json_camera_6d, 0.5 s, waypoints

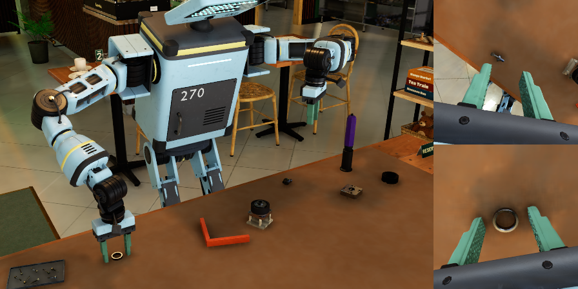R -290 317 1409, 1 92 40, -86 21 -47, 56. L 326 -88 1656, 1 91 40, -49 36 -80, 38. Camera 870, -1 -91 -40
{"right": {"position": [-0.290, 0.317, 1.409], "rotation": [0.516, 0.336, -0.788, -0.857, 0.208, -0.472], "gripper": 0.056}, "left": {"position": [0.326, -0.088, 1.656], "rotation": [0.874, 0.192, -0.446, -0.486, 0.356, -0.798], "gripper": 0.038}}

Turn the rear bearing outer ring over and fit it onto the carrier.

{"right": {"position": [-0.290, 0.317, 1.409], "rotation": [0.516, 0.336, -0.787, -0.856, 0.201, -0.476], "gripper": 0.000}, "left": {"position": [0.326, -0.088, 1.656], "rotation": [0.874, 0.192, -0.446, -0.486, 0.356, -0.798], "gripper": 0.038}}
